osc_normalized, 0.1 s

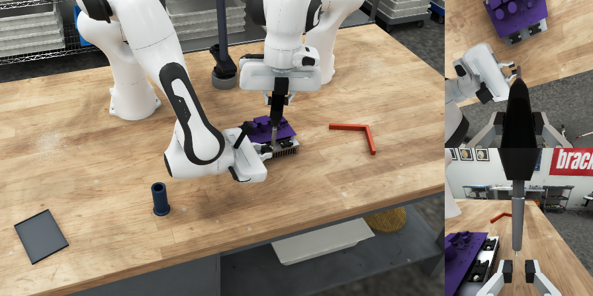R 525 -49 112, 0 100 -10, 100 0 2, 16. L 523 -25 285, 9 -3 -99, 34 94 0, 34. Camera 1307 -427 917, -70 22 -68, 30 95 0

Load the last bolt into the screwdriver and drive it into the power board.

[0.000, -0.058, 0.037, 0.001, -0.118, -0.002, 0.61, -0.038, 0.026, 0.015, 0.000, 0.000, 0.000, 1.00]
